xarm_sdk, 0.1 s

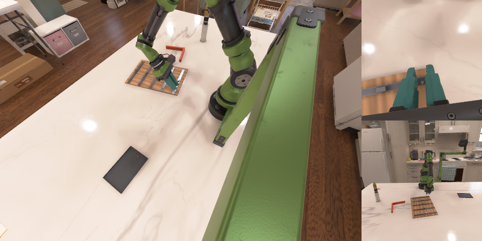R 268 38 55, -54 -9 -84, -16 99 0, 17. Camera 12 442 530, 24 -44 -87, -88 -48 0
arm.set_servo_cartesian([268.4, 38.2, 54.8, 180.0, -32.9, -170.6])
arm.set_gripper_position(151)

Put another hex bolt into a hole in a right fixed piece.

arm.set_servo_cartesian([270.9, 37.2, 49.9, 180.2, -40.2, -165.6])
